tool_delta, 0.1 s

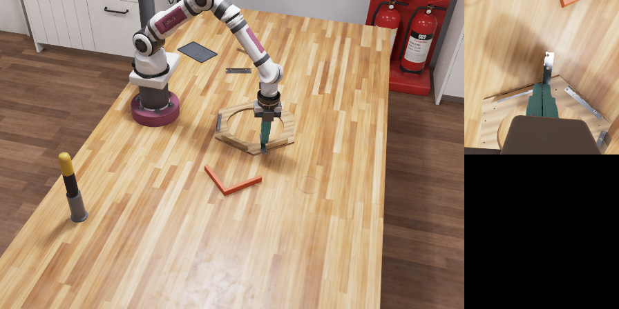R 126 1041 1249, -1 100 -2, -100 -1 -4, 0. Camera 1107, 1 66 75, 100 -2 0

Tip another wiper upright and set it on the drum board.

R459465500501498505500
